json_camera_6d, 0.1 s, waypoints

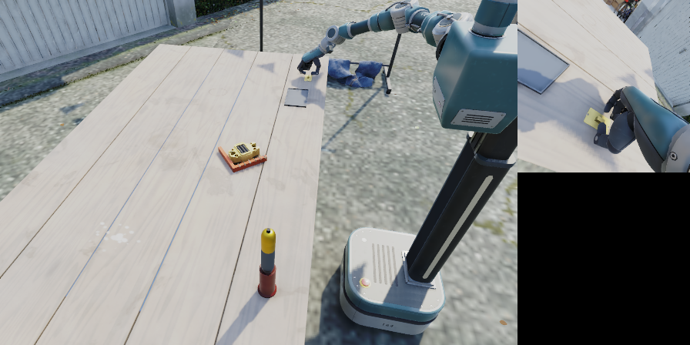R 241 -474 1615, 1 73 68, -98 -14 17, 11, tips 17 28 106, 17 66 107, 6 43 74, -10 40 66, -21 39 59. Base. Camera 1538, -1 -73 -69
{"arm": {"position": [0.241, -0.474, 1.615], "rotation": [-0.219, 0.667, -0.713, -0.976, -0.143, 0.166], "gripper": 0.011, "thumb": [0.017, 0.028, 0.106], "index": [0.017, 0.066, 0.107], "middle": [0.006, 0.043, 0.074], "ring": [-0.010, 0.040, 0.066], "little": [-0.021, 0.039, 0.059]}, "base": [0.000, 0.000, 0.000]}

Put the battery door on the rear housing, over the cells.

{"arm": {"position": [0.242, -0.465, 1.627], "rotation": [-0.211, 0.672, -0.710, -0.978, -0.138, 0.160], "gripper": 0.011, "thumb": [0.017, 0.028, 0.106], "index": [0.017, 0.066, 0.107], "middle": [0.006, 0.043, 0.074], "ring": [-0.010, 0.040, 0.066], "little": [-0.021, 0.039, 0.059]}, "base": [0.000, -0.001, 0.000]}
